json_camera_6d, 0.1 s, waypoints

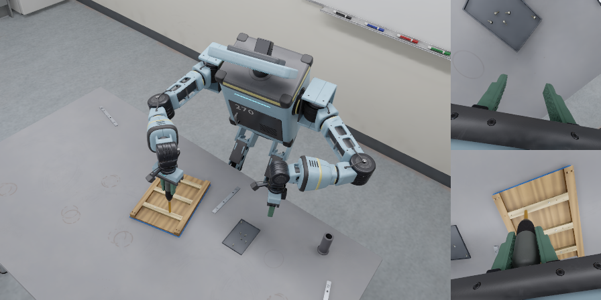R -222 155 1633, -6 71 70, -88 -38 30, 31. L 183 230 1671, -7 71 70, 15 -69 71, 59. Base. Camera 2212, 7 -71 -70
{"right": {"position": [-0.222, 0.155, 1.633], "rotation": [-0.478, 0.594, -0.646, -0.876, -0.376, 0.302], "gripper": 0.031}, "left": {"position": [0.183, 0.230, 1.671], "rotation": [-0.985, -0.159, 0.059, 0.154, -0.688, 0.709], "gripper": 0.059}, "base": [0.000, 0.000, 0.000]}

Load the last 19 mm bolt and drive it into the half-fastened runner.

{"right": {"position": [-0.223, 0.156, 1.635], "rotation": [-0.478, 0.594, -0.647, -0.876, -0.376, 0.302], "gripper": 0.000}, "left": {"position": [0.183, 0.230, 1.671], "rotation": [-0.984, -0.165, 0.063, 0.161, -0.685, 0.710], "gripper": 0.059}, "base": [0.000, 0.001, 0.000]}
